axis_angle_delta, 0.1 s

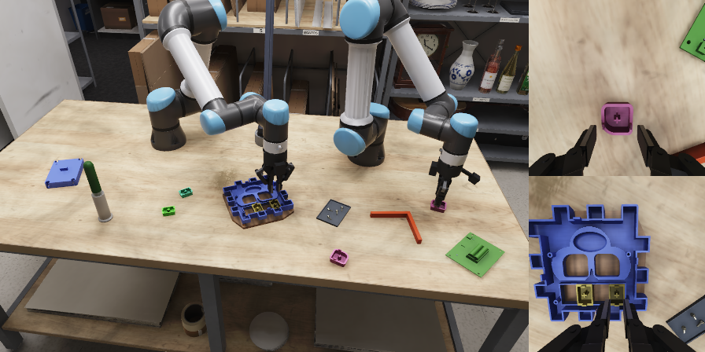R 429 86 102, 0 0 -100, -44 90 0, 17. L 347 639 54, 0 0 -100, 96 -28 0, 54. Camera 1449 198 917, -79 -11 -60, -14 99 0

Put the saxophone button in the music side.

left position: 0.0 0.1 -1.0; rotation: 0.90 -0.44 -0.01 0.2
